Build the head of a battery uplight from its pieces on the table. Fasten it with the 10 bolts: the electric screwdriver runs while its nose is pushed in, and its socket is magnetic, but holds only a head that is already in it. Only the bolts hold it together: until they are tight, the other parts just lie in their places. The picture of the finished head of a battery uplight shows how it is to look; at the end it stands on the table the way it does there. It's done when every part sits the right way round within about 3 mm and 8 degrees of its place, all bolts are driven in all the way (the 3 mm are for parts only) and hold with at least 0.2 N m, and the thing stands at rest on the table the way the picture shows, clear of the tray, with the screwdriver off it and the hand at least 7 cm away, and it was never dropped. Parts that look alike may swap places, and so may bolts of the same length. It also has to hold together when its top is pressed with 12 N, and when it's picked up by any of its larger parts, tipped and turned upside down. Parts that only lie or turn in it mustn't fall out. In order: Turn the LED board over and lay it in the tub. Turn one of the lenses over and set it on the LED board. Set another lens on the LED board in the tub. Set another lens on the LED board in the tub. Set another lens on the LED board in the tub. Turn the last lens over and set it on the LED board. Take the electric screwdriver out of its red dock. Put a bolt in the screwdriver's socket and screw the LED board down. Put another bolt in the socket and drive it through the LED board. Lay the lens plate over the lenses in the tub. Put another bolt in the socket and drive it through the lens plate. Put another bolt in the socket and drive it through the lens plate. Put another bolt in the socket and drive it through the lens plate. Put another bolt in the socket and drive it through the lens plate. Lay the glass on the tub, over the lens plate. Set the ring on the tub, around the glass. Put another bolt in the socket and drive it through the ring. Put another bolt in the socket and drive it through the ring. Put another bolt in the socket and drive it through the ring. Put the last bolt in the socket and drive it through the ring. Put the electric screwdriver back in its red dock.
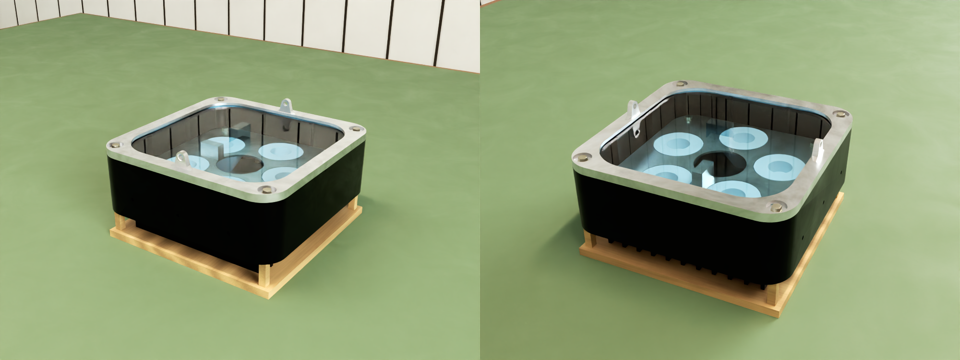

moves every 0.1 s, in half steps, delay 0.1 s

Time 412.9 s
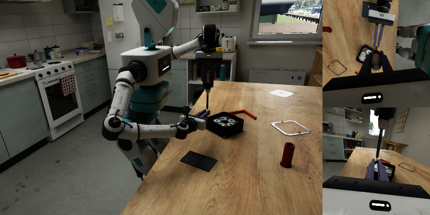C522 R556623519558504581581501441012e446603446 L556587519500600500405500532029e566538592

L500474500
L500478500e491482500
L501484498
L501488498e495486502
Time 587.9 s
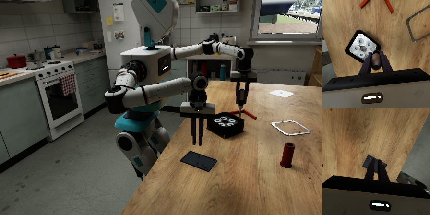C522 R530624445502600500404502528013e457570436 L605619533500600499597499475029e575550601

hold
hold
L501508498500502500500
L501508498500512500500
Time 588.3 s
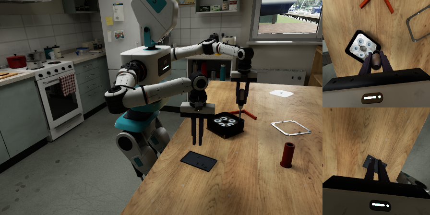C522 R530624445502600500404502528013e457570436 L606619533500600499597500475029e574550601

L501508498500526500500
L501510498497534501500
L501510498497536501500
L501508498500536500500
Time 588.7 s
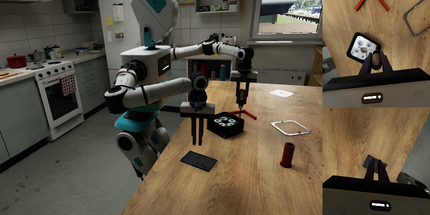C522 R530624445502600500404502528013e457570436 L606619533500600499590500457029e575551601

L501508498500536500500e500500500
Re504508500 L501508498500536500500
L500508500498536499500
L500508500498536499500e502502505
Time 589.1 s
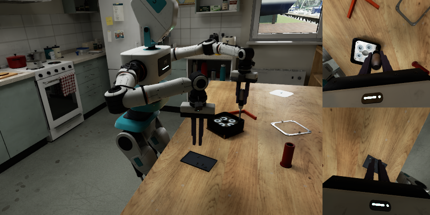C522 R530624445501600500404501528013e457571436 L606619533500600500576500435029e575551601

L500508500499536502500
L501508498499536502500
L499508497500538500500
L498508499500538500500
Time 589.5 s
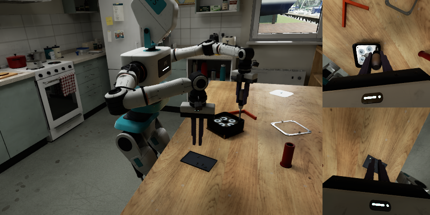C522 R530624445502600500404502528013e457571436 L606619533499600499556500417029e574552601

L498508499500536500500
L498508499499536502500
L500508500499536502500e503500504
L500508500499536502500
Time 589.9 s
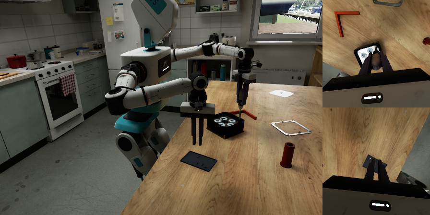C522 R531624445502600500404502528013e457571436 L606619533500600499531499405029e575552601

L500510500500536500500
L500510500500536500500
L500500500500498500500
hold
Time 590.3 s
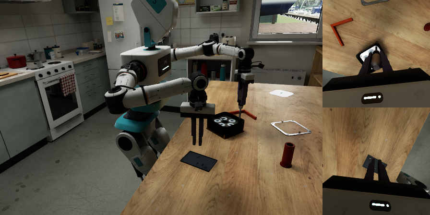C522 R530624445502600500404502528013e457570436 L606619532500600499509499400029e575552601

hold
hold
hold
hold
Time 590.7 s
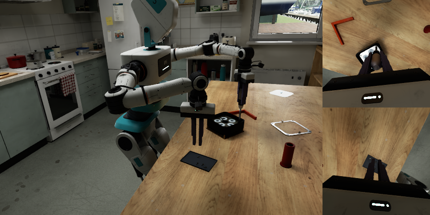C522 R531624445502600500404502528013e457570436 L606618532500600499516499401029e575552601

hold
hold
hold
hold
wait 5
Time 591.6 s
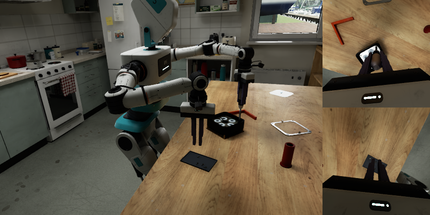C522 R531624445502600500404502528013e457570436 L606618532500600499517499401029e575552601

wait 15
L503504499500490500500
L503504499500476500500
L500504500500466500500
L500504500500464500500
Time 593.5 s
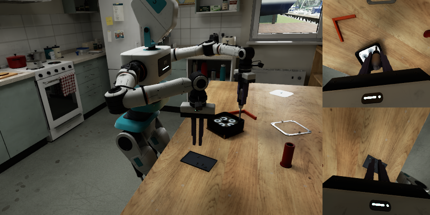C522 R531624445502600500404502528013e457570436 L606618533499600499532500405029e575552601

L502504501500464500500
L502504501500464500500e499494502
L502504501500462500500
L500504500500462500500
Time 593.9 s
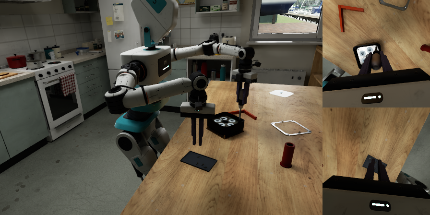C522 R531624445502600500404502528013e457570436 L606618533499600499556500417029e575551601

L500504500501464498500
L500504500501464498500
L500504500500462500500
L502504501500462500500
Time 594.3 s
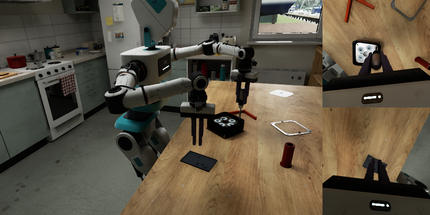C522 R530624445502600500404502528013e457570436 L606618533500600499577500436029e575551601

L502504501500462500500
L500504500500464500500e499494502
L500504500501464498500
L501504498501462498500
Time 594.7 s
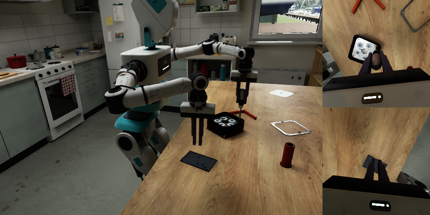C522 R531624445502600500404502528013e457570436 L606618533500600499591500459029e574550601

L503504499500462500500
L503504499498464499500
L503504499498472499500
hold
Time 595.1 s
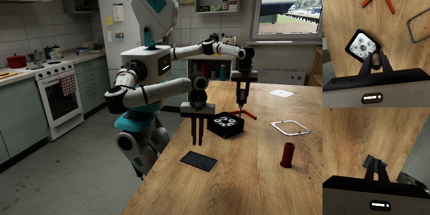C522 R530624445502600500404502528013e457570436 L606618533499600499599501484029e574550601

L501504498501496498500
hold
hold
hold
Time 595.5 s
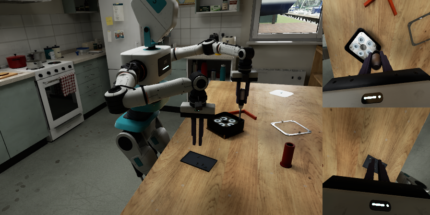C522 R530624445502600500404502528013e457570436 L606619533500600500599500485029e574550600

hold
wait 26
R504502505500498500507
R509502514 L503502499
R516504529500494500515 L503496499
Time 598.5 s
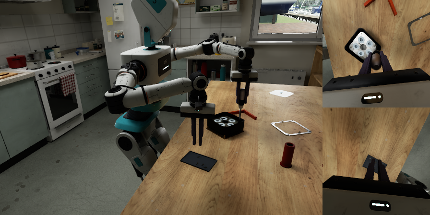C522 R531624446502600500404502527013e458570436 L606618533500600500599500485029e574550600

R525504546500490500500 L502488501498502499500
R536506560500486500508 L502470501498506499500
R544506574500484500500 L504448502499516497500e493472501
R549508581500482500508 L499444511501528498500
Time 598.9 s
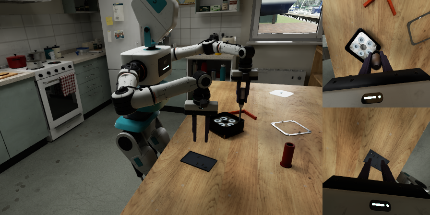C522 R537625457501600500402501519036e469572437 L606614533500600499598500482029e574547601

R553510583500480500500 L499446527500538500500
R552510585500480500508 L499456547499548502500
R550508588502482501500 L500472568502554501500
R550508588501482498508 L497484585502556501500e512486588
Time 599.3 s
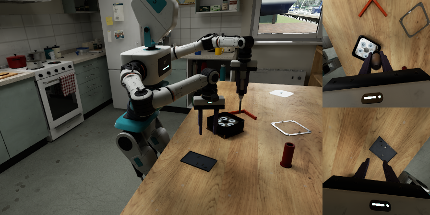C522 R549627476501600500400501505052e487575442 L606604541500600499587499452029e575543611

R551508587501482498500 L497490598500556500500
R551506587501480498508 L498494606501556503500
R551506587500480500500 L498496606501558503500
R551506587501482498508 L495498602502558501500
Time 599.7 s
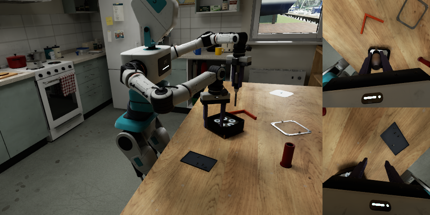C522 R560629495501600500401501490068e504577452 L606602562500600499559499419029e577543634

R552508589501482498500 L492500603502558501500e485508592
R552508589501480498508 L494498604502556501500
R551508587501480498500 L496496605502556501500
R549508586501482498508 L496496605502558501500
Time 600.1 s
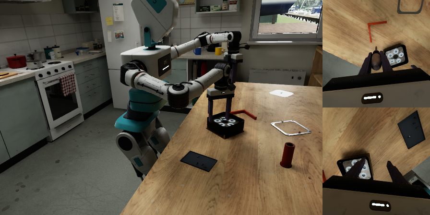C522 R572631514501600501403501476084e519577467 L605602585500600499519499402029e572546655

R550506588499482497500 L494498604502558501500
R552504589499480497506 L494500604502558501500e459516576
R550504588501480498500 L497498603502558501500
R546508579501484498500 L498496597502554501500
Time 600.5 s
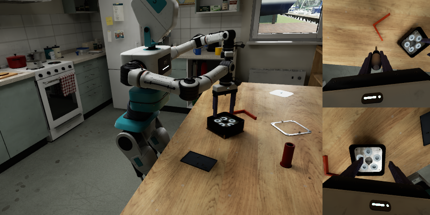C522 R583632534500600501408501461098e530576486 L604602607500600499474499403029e563550672

R542514566501486498500 L497496585502548501500
R532520549501488498500 L498496567500538500500
R520524531 L498496546500526500500
R509524516501498498500 L499498527503516499500
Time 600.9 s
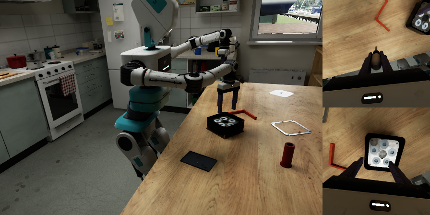C522 R591635547500600501412500453098e534575500 L604601624500600499445499417029e556554681

R504518505
R502512501
R500506500 L500498500
hold
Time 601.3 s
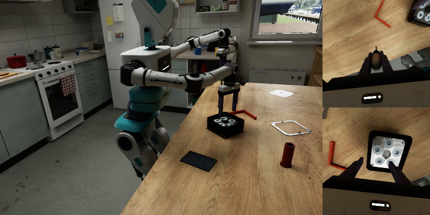C522 R591639548501600501412501452098e534577501 L603601627500600500440500420029e556554682

hold
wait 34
R498502499
R498508499498498499500
R496514500
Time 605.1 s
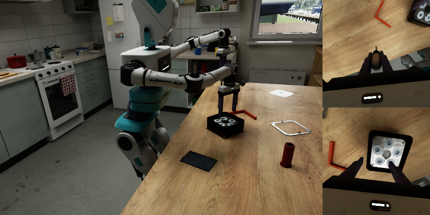C522 R591639548501600501412501452098e534577500 L603601627500600500441500420029e556554682

R496518500
R496518498
R498518499
R501516498
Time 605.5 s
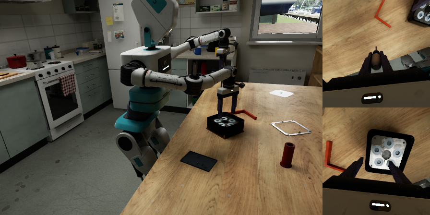C522 R590643548501600500413501451098e534579500 L604601627500600500441500420029e556554682

R503514499
R502510501
R500508500
hold
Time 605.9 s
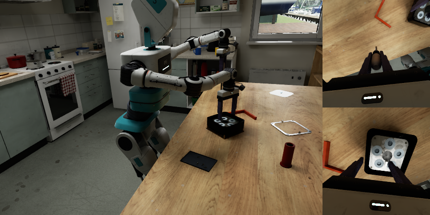C522 R591646548501600500413501451098e534580500 L604601627500600500441500420029e556554682

R500502500
R500500500500500500495
hold
hold
hold
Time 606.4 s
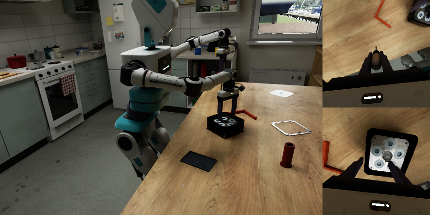C522 R591647548501600500413501451098e533580500 L604601627500600500441500420029e556554682

R500500500500500500495
hold
R500500500500500500495
hold
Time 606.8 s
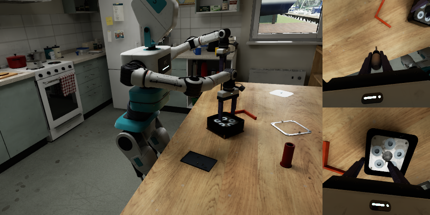C522 R591647548501600500413501451084e534580500 L604601627500600500441500420029e556554682

R500500500500500500495
hold
hold
hold
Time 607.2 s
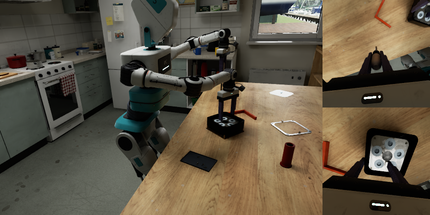C522 R591647548501600500413501451084e534580500 L603601627500600500441500420029e556554682

hold
hold
hold
hold
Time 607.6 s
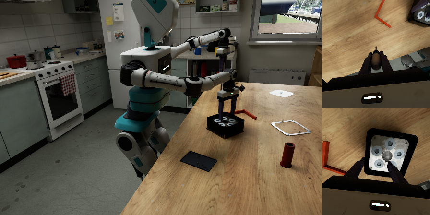C522 R591647548501600500413501451084e534580500 L603601627500600500441500420029e556554682

hold
hold
hold
hold
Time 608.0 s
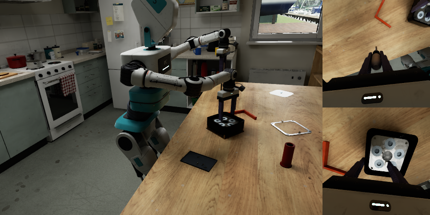C522 R591647548501600500413501451084e534580501 L604601627500600500441500420029e556554682

hold
hold
hold
hold
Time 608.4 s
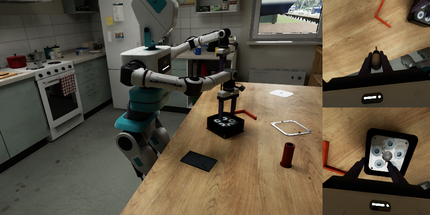C522 R591647548501600500413501451084e534580501 L604601627500600500441500420029e556554682

hold
hold
hold
hold
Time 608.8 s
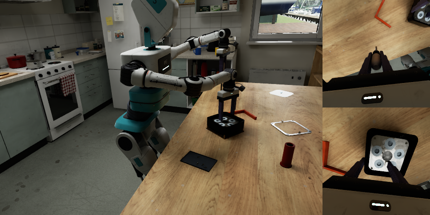C522 R591647548501600500413501451084e534580501 L604601627500600500441500420029e556554682

hold
hold
hold
hold
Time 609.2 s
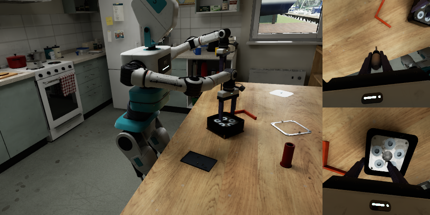C522 R591647548501600500413501451084e534580501 L604601627500600500441500420029e556554682

hold
hold
hold
hold
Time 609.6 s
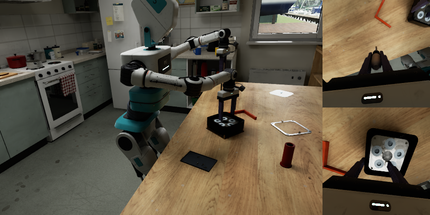C522 R591647548501600500413501451084e534580501 L604601627500600500441500420029e556554682

hold
hold
hold
R500498500501500498500
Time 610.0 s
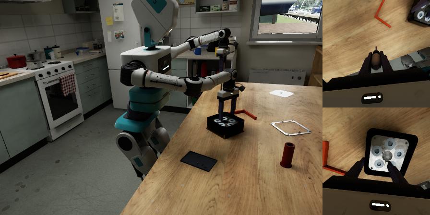C522 R591647548501600500413501451084e534580501 L604601627500600500441500420029e556554682

hold
hold
hold
hold
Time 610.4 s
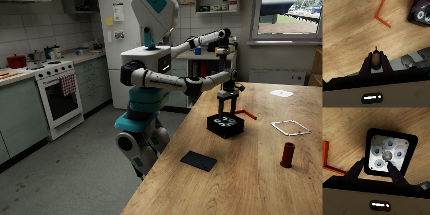C522 R591647548501600500413501451084e534580501 L604601627500600500441500420029e556554682

hold
hold
hold
hold
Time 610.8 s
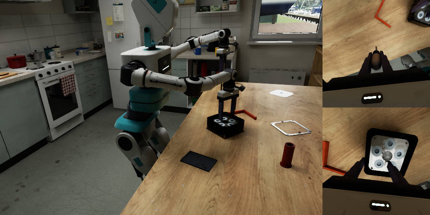C522 R591647548501600500413501451084e534580501 L604601627500600500441500420029e556554682

hold
hold
hold
hold
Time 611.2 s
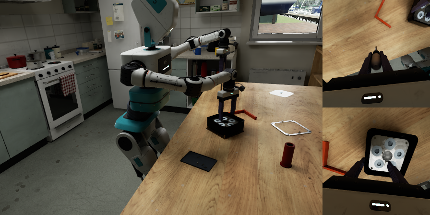C522 R591647548501600500413501451084e534580501 L604601627500600500441500420029e556554682

hold
hold
hold
hold
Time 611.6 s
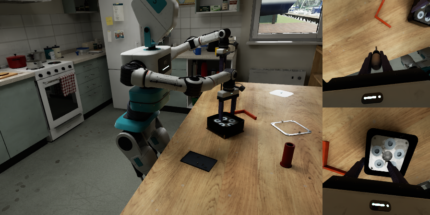C522 R591647548501600500413501451084e534580501 L604601627500600500441500420029e556554682

hold
hold
hold
hold
